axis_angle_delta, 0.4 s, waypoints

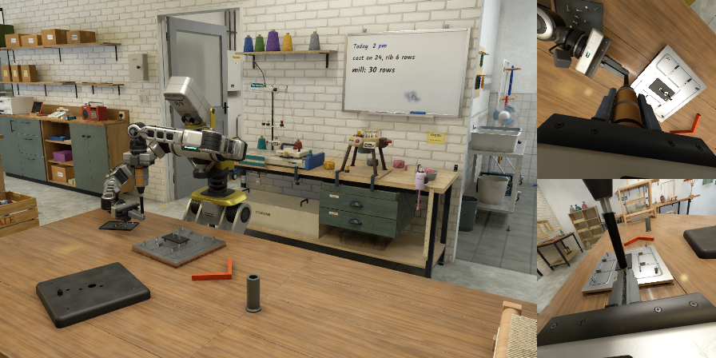R 462 40 97, 1 99 -14, 100 -1 1, 3. L 460 48 245, 0 0 -100, -36 93 0, 36. Base. Camera 1592 1381 666, -82 -52 -24, -54 84 0

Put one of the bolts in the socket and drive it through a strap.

right position: 0.0 0.0 0.1; gripper: 0.0
left position: 0.0 0.0 -0.6; gripper: 0.0
base: 0.0 0.0 0.0
